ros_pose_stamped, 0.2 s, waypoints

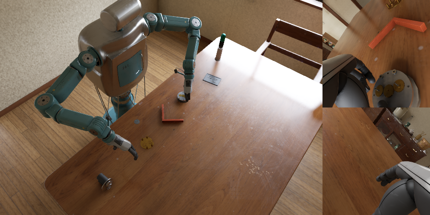R 518 -404 933, 0 0 -100, 94 34 0, 96, tips 15 -12 123, 21 106 124, 4 106 125. L 457 186 781, 5 0 -100, -67 74 -3, 26, tips 18 -17 107, 17 -72 107, 7 -44 74. Base. Camera 1024 -719 2031, -40 46 -79, 75 66 1
right_pose: {position: {x: 0.5177, y: -0.4038, z: 0.9332}, orientation: {x: -0.576, y: -0.817, z: -0.001, w: 0.000}}
right_gripper: {position: 0.0960}
right_thumb: {thumb_x: 0.0150, thumb_y: -0.0119, thumb_z: 0.1231}
right_index: {index_x: 0.0212, index_y: 0.1056, index_z: 0.1242}
right_middle: {middle_x: 0.0041, middle_y: 0.1062, middle_z: 0.1253}
left_pose: {position: {x: 0.4567, y: 0.1865, z: 0.7807}, orientation: {x: -0.357, y: 0.934, z: -0.007, w: 0.023}}
left_gripper: {position: 0.0260}
left_thumb: {thumb_x: 0.0177, thumb_y: -0.0171, thumb_z: 0.1066}
left_index: {index_x: 0.0167, index_y: -0.0723, index_z: 0.1073}
left_middle: {middle_x: 0.0065, middle_y: -0.0438, middle_z: 0.0739}
base: {forward: 0.0000, left: 0.0000, turn_left: 0.000}

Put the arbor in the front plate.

right_pose: {position: {x: 0.5176, y: -0.4036, z: 0.9331}, orientation: {x: -0.576, y: -0.817, z: -0.001, w: 0.001}}
left_pose: {position: {x: 0.4583, y: 0.1880, z: 0.7926}, orientation: {x: -0.357, y: 0.934, z: -0.006, w: 0.014}}
left_gripper: {position: 0.0254}
left_thumb: {thumb_x: 0.0177, thumb_y: -0.0186, thumb_z: 0.1066}
left_index: {index_x: 0.0169, index_y: -0.0719, index_z: 0.1073}
left_middle: {middle_x: 0.0065, middle_y: -0.0438, middle_z: 0.0741}
